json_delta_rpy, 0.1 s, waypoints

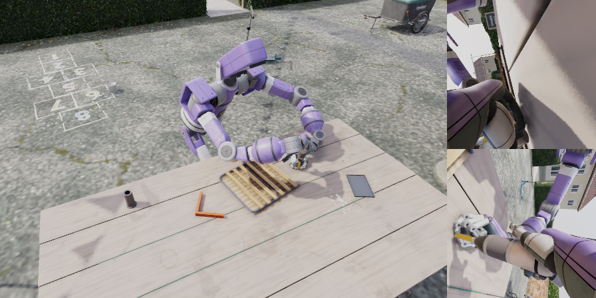R 609 74 175, 51 63 -59, -77 64 2, 0, tips 72 92 79, 21 34 81, 4 36 71, -12 43 47. L 562 68 5, 54 -71 -45, 80 60 0, 0, tips 18 -41 106, 19 -54 107, 7 -45 63, -10 -43 56. Base. Camera 1062 -961 1063, -55 53 -64, 70 72 -1

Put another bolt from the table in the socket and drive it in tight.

{"right": {"position": {"x": 0.0, "y": 0.5, "z": -3.8}, "rotation": {"roll": -0.5, "pitch": -0.1, "yaw": 0.1}, "thumb": {"thumb_x": -7.0, "thumb_y": 3.1, "thumb_z": 2.1}, "index": {"index_x": 0.4, "index_y": -0.5, "index_z": -6.0}, "middle": {"middle_x": 1.0, "middle_y": 1.4, "middle_z": -6.7}, "ring": {"ring_x": -0.2, "ring_y": 3.0, "ring_z": 0.3}}, "left": {"position": {"x": 0.2, "y": -0.1, "z": -2.3}, "rotation": {"roll": 0.1, "pitch": 0.0, "yaw": 0.0}, "thumb": {"thumb_x": 0.7, "thumb_y": -4.5, "thumb_z": -2.2}, "index": {"index_x": 0.8, "index_y": 5.0, "index_z": -3.0}, "middle": {"middle_x": 0.0, "middle_y": 0.6, "middle_z": 0.0}, "ring": {"ring_x": 0.0, "ring_y": 0.1, "ring_z": 0.5}}, "base": {"forward": 0.0, "left": 0.3, "turn_left": 0.0}}
